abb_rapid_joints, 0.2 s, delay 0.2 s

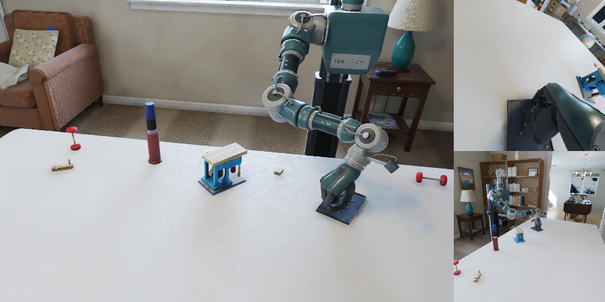R joints 58 12 -67 72 25 -102 110, 622 -36 7, 0 11 -99, 49 -87 -10, 0, tips 17 39 106, 19 52 108, 6 43 71, -10 41 63, -22 39 57. Torso joints 639. Base. Camera 1442 -235 662, -85 -12 -51, -15 99 1
MoveAbsJ [57.6,12.0,-67.1,72.2,24.9,-102.3,110.3], vmax, fine, tool0;
g_MoveTo 0.0;
Set_thumb [17.3,39.1,106.3];
Set_index [19.1,51.9,107.9];
Set_middle [6.2,43.4,70.7];
Set_ring [-9.7,41.1,62.6];
Set_little [-21.5,39.2,56.8];
Set_torso [639.4];
Set_base [0.0,0.0,0.0];

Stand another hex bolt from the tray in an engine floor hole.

MoveAbsJ [57.2,11.8,-67.2,71.7,24.6,-101.8,110.5], vmax, fine, tool0;
Set_thumb [17.4,39.9,105.5];
Set_index [19.1,50.6,107.1];
Set_middle [6.1,43.6,70.2];
Set_little [-21.4,39.1,56.9];
Set_base [0.0,0.1,0.0];
